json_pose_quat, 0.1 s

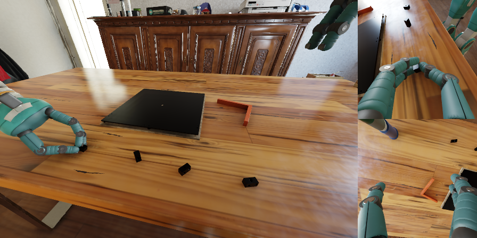R 420 -327 998, 0 0 -100, 0 100 0, 126, tips 0 -75 146, 12 74 147, -12 74 147. L 436 228 781, -17 -75 -64, -83 46 -32, 1, tips 0 11 145, 12 -4 145, -12 -10 147. Base. Camera 193 -6 1001, 84 -6 -54, -7 -100 0
{"right": {"position": [0.420, -0.327, 0.998], "rotation": [0.000, -0.001, -1.000, 0.001], "gripper": 0.126, "thumb": [0.000, -0.075, 0.146], "index": [0.012, 0.074, 0.147], "middle": [-0.012, 0.074, 0.147]}, "left": {"position": [0.436, 0.228, 0.781], "rotation": [0.265, 0.401, -0.813, 0.328], "gripper": 0.001, "thumb": [0.000, 0.011, 0.145], "index": [0.012, -0.004, 0.145], "middle": [-0.012, -0.010, 0.147]}, "base": [0.000, 0.000, 0.000]}

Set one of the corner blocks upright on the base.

{"left": {"gripper": 0.000, "thumb": [0.000, 0.007, 0.144], "middle": [-0.012, -0.002, 0.144]}}
